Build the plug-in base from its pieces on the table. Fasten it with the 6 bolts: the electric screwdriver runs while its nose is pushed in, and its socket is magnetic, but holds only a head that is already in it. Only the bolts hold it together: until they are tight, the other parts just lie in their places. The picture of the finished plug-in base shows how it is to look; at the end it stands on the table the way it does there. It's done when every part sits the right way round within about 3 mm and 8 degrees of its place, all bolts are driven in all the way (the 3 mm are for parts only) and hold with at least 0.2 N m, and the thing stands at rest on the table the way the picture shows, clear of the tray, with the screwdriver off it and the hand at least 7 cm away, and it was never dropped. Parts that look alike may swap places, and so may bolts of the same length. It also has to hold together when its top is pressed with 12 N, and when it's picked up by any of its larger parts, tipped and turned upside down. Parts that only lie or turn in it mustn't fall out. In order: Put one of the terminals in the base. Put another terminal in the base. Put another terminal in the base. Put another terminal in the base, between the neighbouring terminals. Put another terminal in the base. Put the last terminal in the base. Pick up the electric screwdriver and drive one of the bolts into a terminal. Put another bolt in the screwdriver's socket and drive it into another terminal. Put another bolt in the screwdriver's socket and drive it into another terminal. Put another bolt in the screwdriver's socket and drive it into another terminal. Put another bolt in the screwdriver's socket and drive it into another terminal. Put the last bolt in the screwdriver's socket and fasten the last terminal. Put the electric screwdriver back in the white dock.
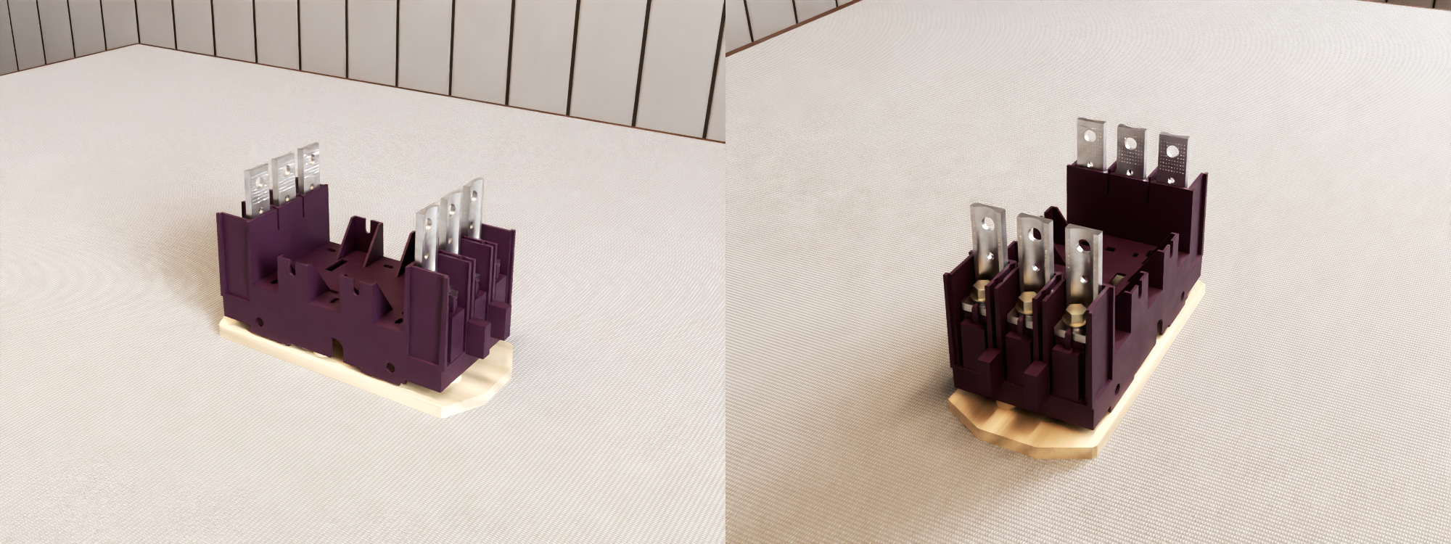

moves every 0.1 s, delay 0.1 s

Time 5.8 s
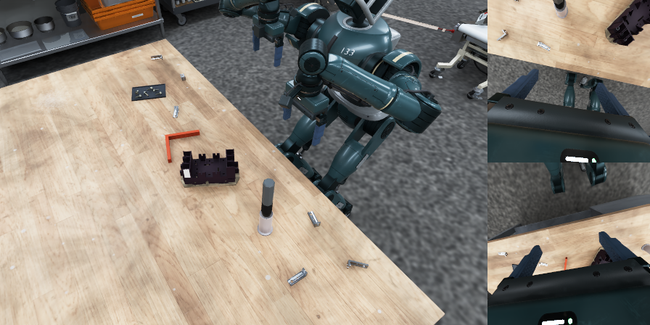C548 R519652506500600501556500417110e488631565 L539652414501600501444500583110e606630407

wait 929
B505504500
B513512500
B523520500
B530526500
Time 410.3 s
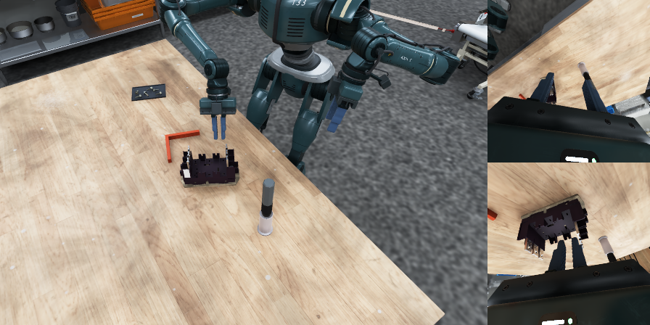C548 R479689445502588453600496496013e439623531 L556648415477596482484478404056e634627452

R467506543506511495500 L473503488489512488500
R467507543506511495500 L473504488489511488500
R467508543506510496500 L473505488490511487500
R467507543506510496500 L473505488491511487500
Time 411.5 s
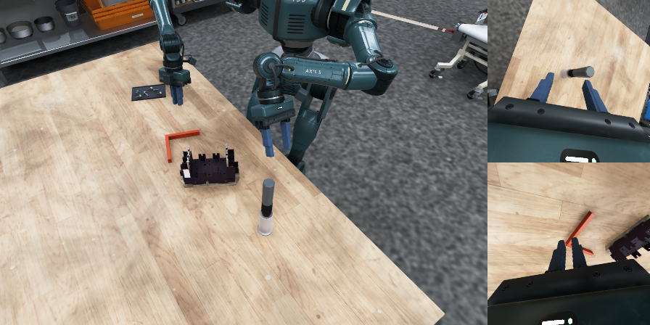C548 R436698500501597475585486450013e419621582 L523659397518584449425478438056e587625438

R467507544505511498500 L481518482495508485500
R468509544505510498500 L485522484497508486500
R468508542505510498500 L488521484497506488500
R469509541506511499500 L493519486498505491500
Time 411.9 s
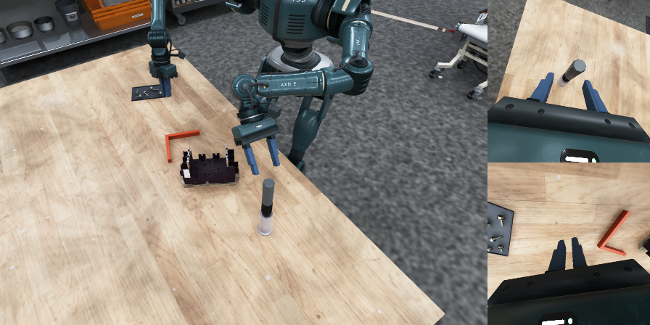C548 R422701519501598482576488436013e420623598 L515667389529576441415493448056e573626440

R469511541506511499500 L497516490499503494500
R469512541505511499500 L500513493499502497500
R468513542505511499500 L500509495499501498500
R469514541505511499500 L500505496
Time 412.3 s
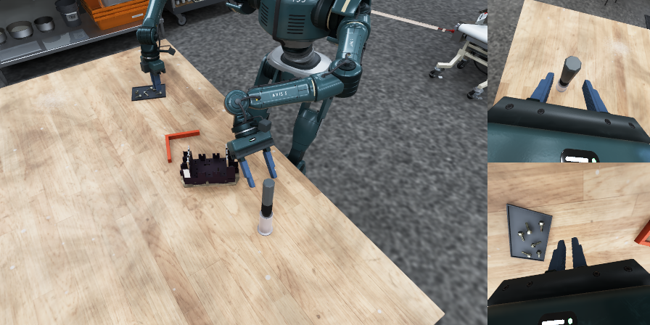C548 R408706536500599490564492424013e423624610 L514674385533572439412499452056e567629441

R471515538505511500500 L500503498
R474515533505510500500
R479515528505508500500
R485514520504507500500
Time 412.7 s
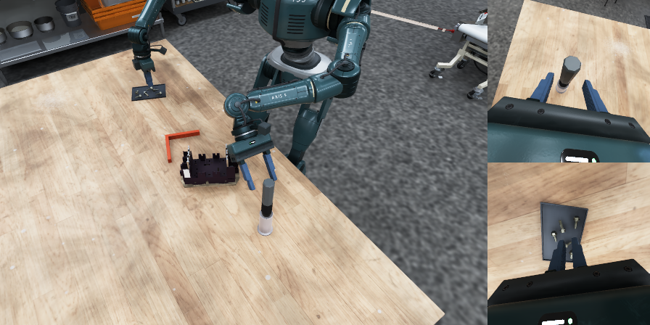C548 R396712552500600497552497414013e426626615 L514675384533571439412499452056e567630442

R491511512502505500500
R495507506501503501500
R498504503
R499502501
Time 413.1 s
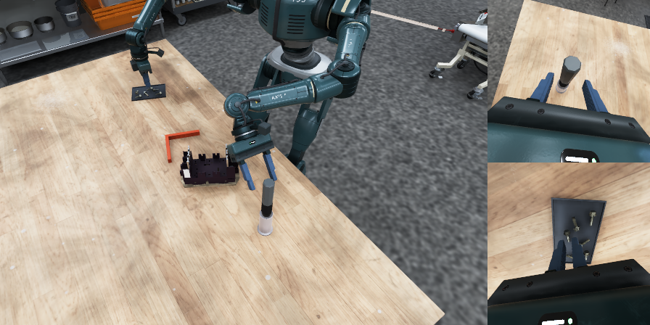C548 R392716557500600500546500411013e426627615 L514675384533572439412499452056e567630441

hold
hold
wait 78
R500502500500501500500 L501502498
R500505500500502500500 L502504496
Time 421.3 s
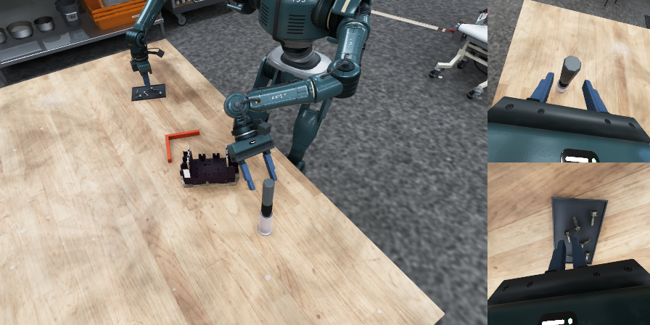C548 R392717557499600500546500411013e426627615 L514675384533572439412499452056e567630441

R500508500501503499500 L504507494499500500500
R500509500501503499500 L506510491
R500509500 L507512490499500499500
R500508500 L506511490
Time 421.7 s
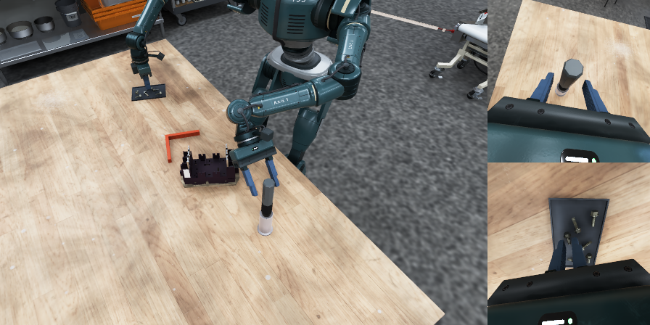C548 R392720557500600501543501409013e425627613 L516678381534571438413499451056e568631441

R500506500 L505510491
R500505500 L504509493
R500503500 L503506495
R500502500 L502502497
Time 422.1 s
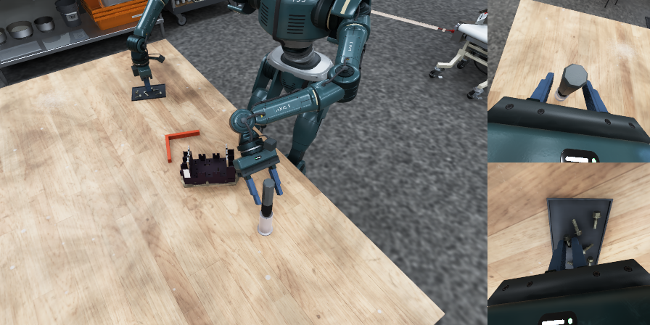C548 R392723557500600501543501410013e424628611 L518682378534570438413500452056e568633442

hold
L500500500
R500500500500500500487 L500500500500500500460
L500500500500500500460
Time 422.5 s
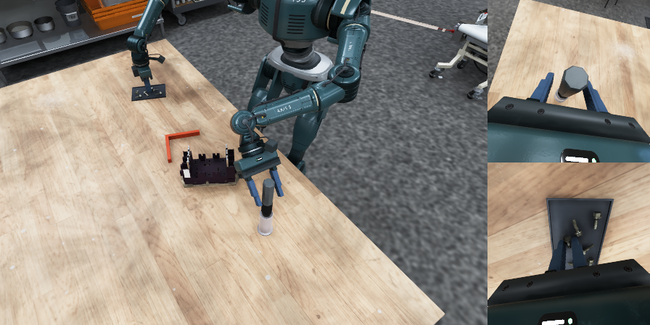C548 R392723557500600501543501409013e424628611 L519683377534570438412499452056e568634442

L500500500500500500460
L500500500500500500460
L500500500500500500462
hold
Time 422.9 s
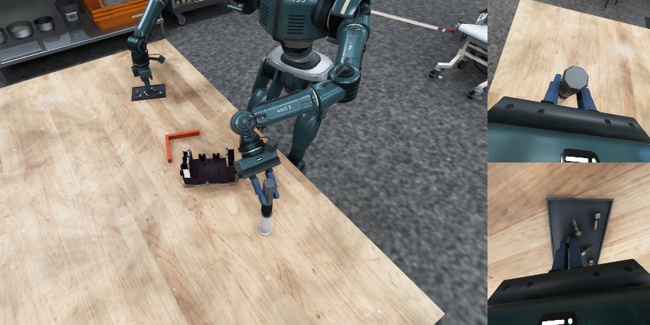C548 R392723557500600501543501409005e424628611 L519683377534570438412499452029e568634442

hold
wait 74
R500498500 L500498500
R500496500 L500494500
R500492500499501500500 L500488500
